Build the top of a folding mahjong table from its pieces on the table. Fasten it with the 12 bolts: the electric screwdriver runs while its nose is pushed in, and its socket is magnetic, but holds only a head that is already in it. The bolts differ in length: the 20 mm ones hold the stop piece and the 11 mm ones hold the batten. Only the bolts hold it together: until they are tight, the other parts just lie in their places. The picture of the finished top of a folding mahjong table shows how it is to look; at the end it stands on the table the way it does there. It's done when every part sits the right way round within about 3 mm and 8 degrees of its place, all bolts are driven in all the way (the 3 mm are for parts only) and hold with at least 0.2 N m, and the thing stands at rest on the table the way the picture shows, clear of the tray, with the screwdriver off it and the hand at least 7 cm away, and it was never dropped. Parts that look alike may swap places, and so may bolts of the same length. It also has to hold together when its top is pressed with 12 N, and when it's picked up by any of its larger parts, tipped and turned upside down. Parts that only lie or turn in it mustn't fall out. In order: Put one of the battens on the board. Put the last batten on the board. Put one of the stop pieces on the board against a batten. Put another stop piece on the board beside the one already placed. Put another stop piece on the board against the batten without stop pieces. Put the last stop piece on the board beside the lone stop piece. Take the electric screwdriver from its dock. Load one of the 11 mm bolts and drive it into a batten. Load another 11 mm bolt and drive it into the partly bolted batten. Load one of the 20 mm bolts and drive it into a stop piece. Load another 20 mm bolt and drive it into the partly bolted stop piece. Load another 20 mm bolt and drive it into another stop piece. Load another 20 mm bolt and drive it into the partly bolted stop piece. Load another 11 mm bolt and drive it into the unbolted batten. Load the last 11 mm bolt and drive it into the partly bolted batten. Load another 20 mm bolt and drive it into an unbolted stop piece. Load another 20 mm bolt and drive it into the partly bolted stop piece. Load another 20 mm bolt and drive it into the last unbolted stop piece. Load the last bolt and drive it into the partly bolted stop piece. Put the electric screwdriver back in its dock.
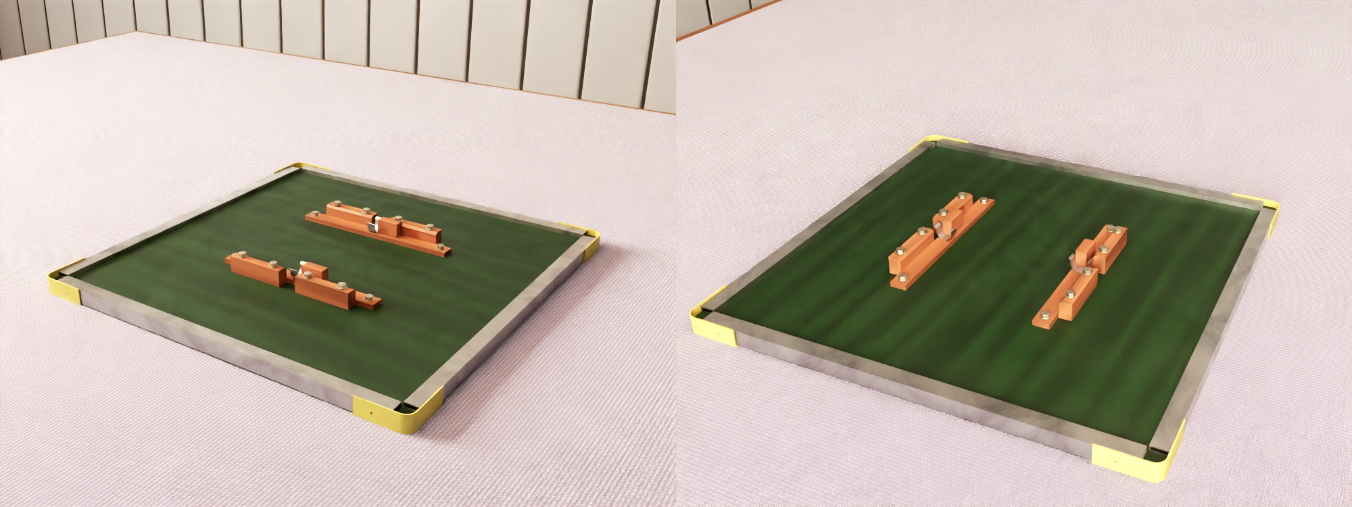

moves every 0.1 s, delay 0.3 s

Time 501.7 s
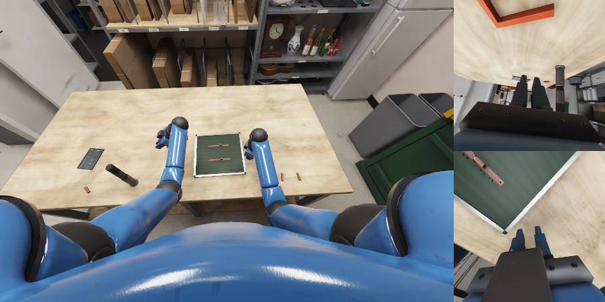C559 R533694358497599513552490585024e550653272 L405680367429570495507500400014e446643290

R546510481497521501500
R546510481496522500500
R546510482496522500500
R543511482496521500500
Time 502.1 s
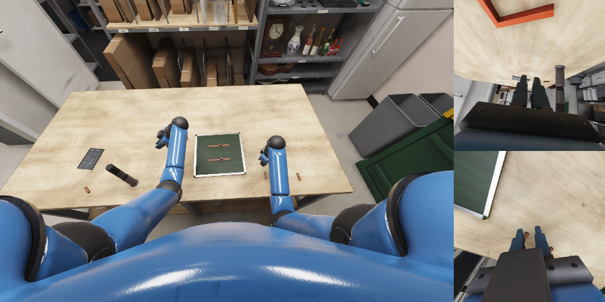C559 R557699348500600510579494561024e554655264 L405680367429570495507500400014e446643290

R538510484496520500500
R530507487497516501500
R520504491498510500500
R511502495499505500500
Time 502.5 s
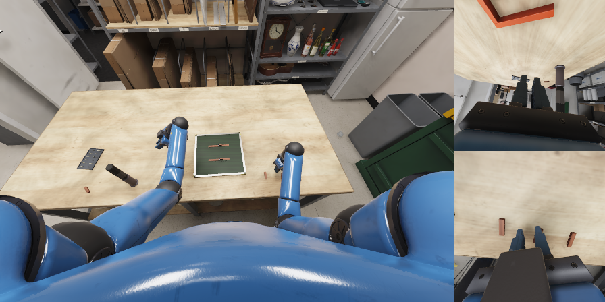C559 R577704340501600504595498532024e557655261 L405680367429570495507500400014e446643290

R504500498499502500500
hold
hold
hold
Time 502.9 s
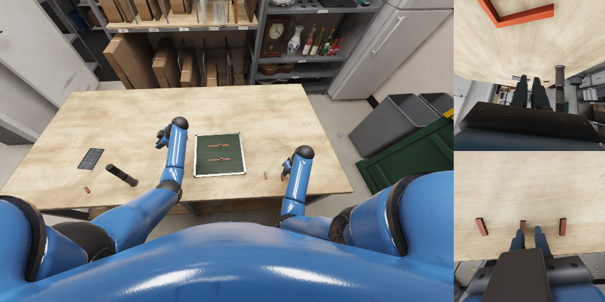C559 R587707336500600501599500515024e558655261 L405680367429570495507500400014e446643290

hold
hold
R500500500
hold
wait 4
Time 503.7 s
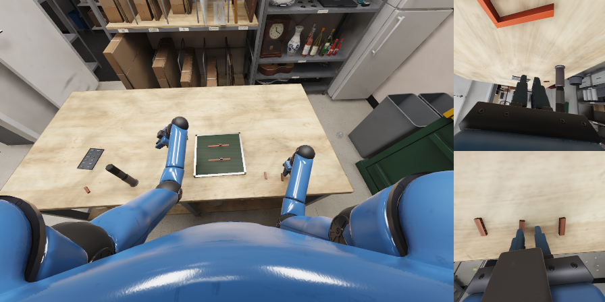C559 R587707336500600500599500514024e558655261 L405680367429570495507500400014e446643290

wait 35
R502500499
R506501498
R513502496500501500500
R523503492
R530505489501501500500
R534507488
R532509489500501499500
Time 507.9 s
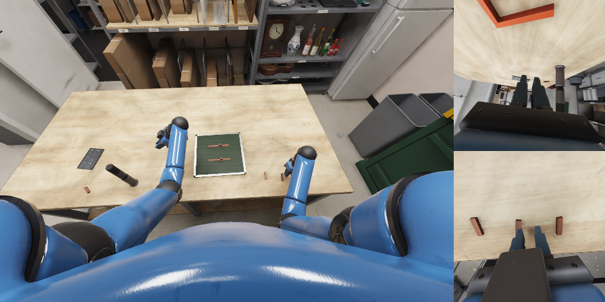C559 R590707335500600500599500514024e559655261 L405680367429570495507500400014e446643290

R523509492
R513509495
R506509498
R501508500
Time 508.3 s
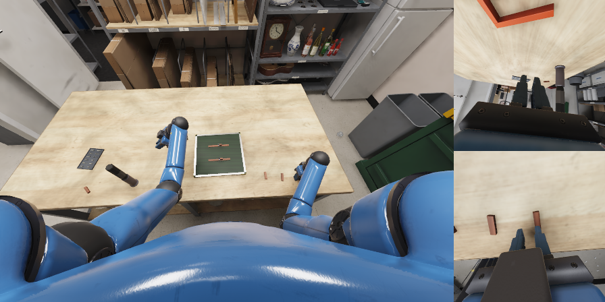C559 R604710330500600501599500512024e562655262 L405680367429570495507500400014e446643290

R499505500
R500503500500501500500
hold
hold
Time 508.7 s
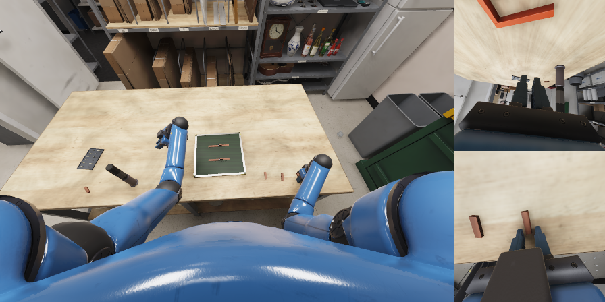C559 R608714328500600500599499512024e563654262 L405680367429570495507500400014e446643290

R500501500500500500476
hold
hold
hold
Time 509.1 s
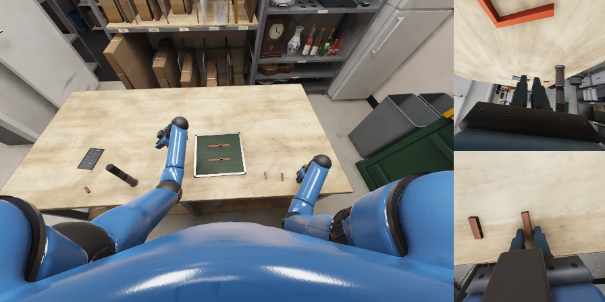C559 R608715329500600500599500512024e563654262 L405680367429570495507500400014e446643290

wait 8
L500500500500500500506
R500498500 L503500500499502501500
R500495500 L506499500498505502500
R497490501501501500500 L513499499495511505500
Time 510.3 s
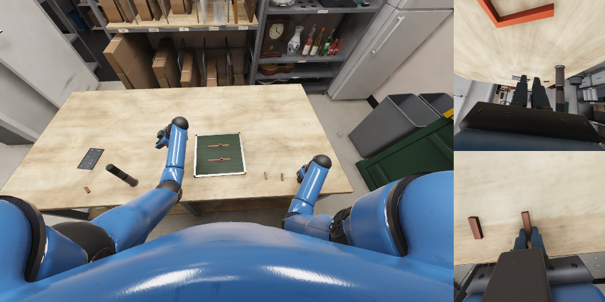C559 R608715329500600500599500512013e563654262 L405680367429570495507500400014e446643290

R491484504502503501500 L520499499492516508500
R482481508504506503500 L525499499490521510500
R473481513507509505500 L529498499488524512500
R464482517508512507500 L531498499486525514500
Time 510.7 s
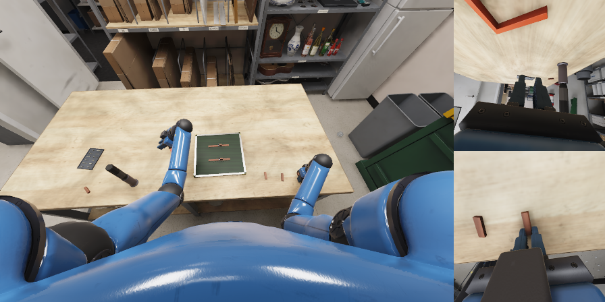C559 R607712329500600501599500510013e562654262 L409680366425566500494494400020e448645287

R458483520508514510500 L531498499485525516500
R455484521508514512500 L532498499484525517500
R455483521507514513500 L532498499484524517500
R454483520504514514500 L532498499484523518500
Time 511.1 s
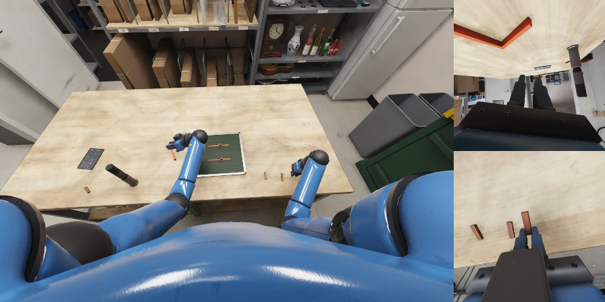C559 R593703336493599512600507495013e559655259 L423679366416552518463470412020e453648279

R454483520503513515500 L533498499484522520500
R454483520501512516500 L533498499485521521500
R454483520499512517500 L534498500485520521500
R455482520497512518500 L534499500485520523500
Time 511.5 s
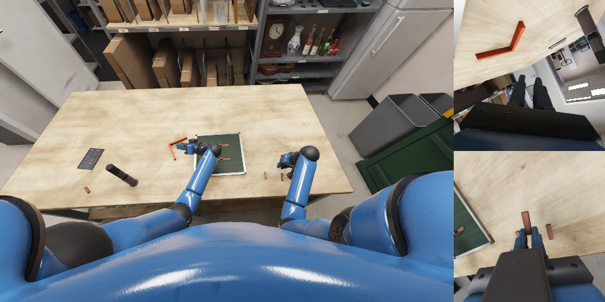C559 R573696345478595523593527475013e557655258 L437678366415535539448438441020e456651270

R455482519495511518500 L534498499485519524500
R454482519493510518500 L534498499486518524500
R454481519491510518500 L534498499487517525500
R454481519489509518500 L534498499488516526500
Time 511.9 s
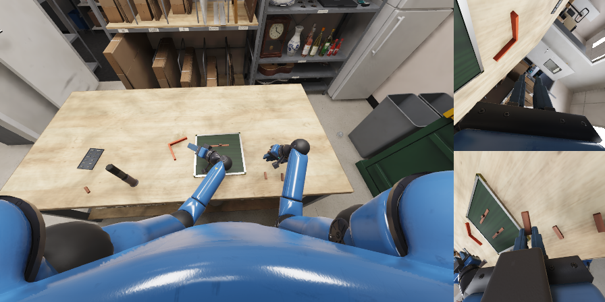C559 R553688354460588527577548458013e557655261 L453677365421518558461411474020e458653264

R454481519487509517500 L535498498488515526500
R455482518484509517500 L535498498489515527500
R455482518482508516500 L535499498491514528500
R455481518480508515500 L536499498492513528500
